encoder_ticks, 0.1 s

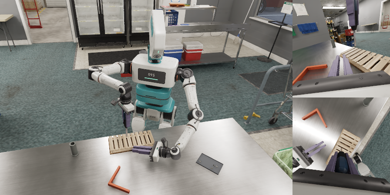R joints 101 22 -92 89 -81 91 107, 479 -68 206, 2 1 -100, -64 -77 -2, 30. L joints 54 24 -64 47 -36 68 -105, 565 18 88, 0 -98 -20, -100 1 -5, 13. Torso joints 330. Base. Camera 1360 302 1035, -80 -22 -55, -28 96 3
3198,2300,1000,3066,1130,3088,3269,30,2660,2323,1316,2585,1633,2823,853,13,330,0,0,2048

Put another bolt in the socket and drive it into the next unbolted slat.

3188,2349,994,3190,1127,3072,3342,0,2700,2429,1267,2704,1606,2800,881,13,330,0,0,2048
